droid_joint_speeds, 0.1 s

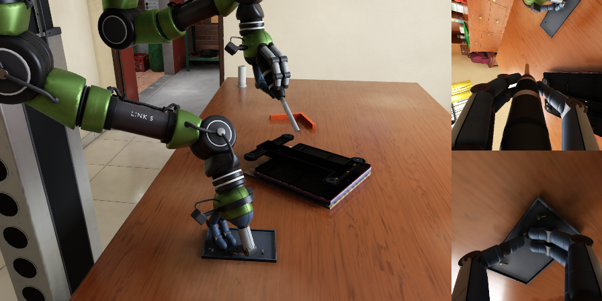R joints -24 -6 76 -38 -59 -97, 399 -135 4, -6 5 -100, -74 67 7, 6, tips 0 -12 129, 12 11 130, -12 11 131. L joints -4 -10 122 5 -106 -44, 463 110 278, 48 -56 -68, -44 52 -73, 19, tips 0 21 145, 12 -16 146, -12 -15 145. Torso joints 783. Base. Camera 512 -728 511, -18 89 -42, 98 19 -2

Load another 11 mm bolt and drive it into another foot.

[-0.02, 0.00, -0.02, -0.01, 0.00, 0.02, 0.99, 0.000, 0.025, 0.000, 0.000, -0.024, 0.000, 0.000, -0.024, 0.000, 0.00, 0.00, 0.00, 0.00, 0.00, 0.00, 0.96, 0.000, 0.000, 0.000, 0.000, 0.000, 0.000, 0.000, 0.000, 0.000, 0.001, 0.000, 0.000, 0.00]
